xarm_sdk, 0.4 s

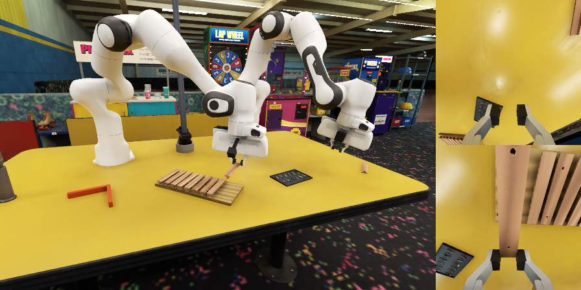R 475 122 103, -2 -3 -100, -62 -79 3, 20. L 476 581 114, -17 -9 -98, 86 47 -19, 22. Camera 1155 -174 401, -91 29 -30, 30 95 1
right.set_servo_cartesian([474.9, 122.1, 103.2, 178.1, 0.0, -38.0])
right.set_gripper_position(217)
left.set_servo_cartesian([475.9, 580.5, 113.8, -168.9, -0.1, 118.9])
left.set_gripper_position(236)

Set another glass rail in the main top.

right.set_servo_cartesian([475.0, 130.1, 66.2, 180.2, 0.1, -42.2])
right.set_gripper_position(0)
left.set_servo_cartesian([477.5, 675.9, 100.2, -175.4, -0.1, 124.5])
